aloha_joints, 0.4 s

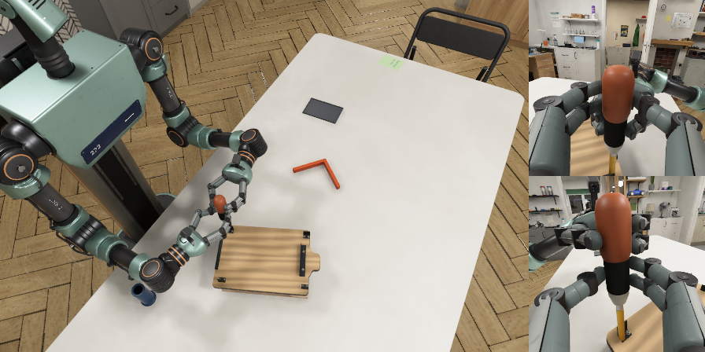R joints 6 2 101 89 -79 17, 488 -19 206, 18 98 -1, 98 -18 0, 22, tips 0 -20 144, 12 20 146, -12 20 146. L joints 9 -4 104 84 -83 24, 489 -11 247, 15 -99 1, -99 -15 1, 26, tips 0 23 144, 12 -21 146, -12 -21 146. Torso joints 671. Base. Camera 869 -334 1088, -32 46 -83, 86 51 -5
[0.160, -0.064, 1.817, 1.460, -1.447, 0.412, 0.21, 0.000, 0.023, 0.144, 0.012, -0.021, 0.146, -0.012, -0.021, 0.146, 0.102, 0.039, 1.768, 1.549, -1.386, 0.304, 0.18, 0.000, -0.020, 0.144, 0.012, 0.020, 0.146, -0.012, 0.020, 0.146, 0.671, 0.000, 0.000, 0.000]

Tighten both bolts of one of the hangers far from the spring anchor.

[0.160, -0.064, 1.816, 1.461, -1.448, 0.412, 0.26, 0.000, 0.027, 0.145, 0.012, -0.025, 0.146, -0.012, -0.025, 0.147, 0.103, 0.039, 1.767, 1.550, -1.388, 0.306, 0.06, 0.000, 0.011, 0.127, 0.012, -0.008, 0.134, -0.012, -0.008, 0.134, 0.671, 0.000, 0.000, 0.000]
